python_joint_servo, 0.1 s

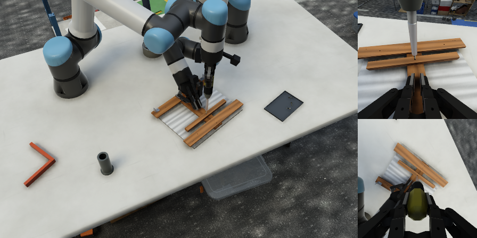R joints 35 17 87 104 90 -20, 481 35 228, 0 0 -100, 82 -58 0, 32. L joints 50 33 127 189 130 -130, 424 18 40, 73 13 -67, 18 -98 0, 11. Camera 1210 -422 1073, -56 26 -78, 43 90 -1
right.servo_j([0.607, 0.304, 1.523, 1.822, 1.575, -0.346])
right.gripper.move(0.032)
left.servo_j([0.875, 0.573, 2.216, 3.291, 2.274, -2.276])
left.gripper.move(0.011)

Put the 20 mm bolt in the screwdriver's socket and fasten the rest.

right.servo_j([0.607, 0.307, 1.525, 1.827, 1.575, -0.347])
right.gripper.move(0.022)
left.servo_j([0.875, 0.575, 2.217, 3.293, 2.274, -2.276])
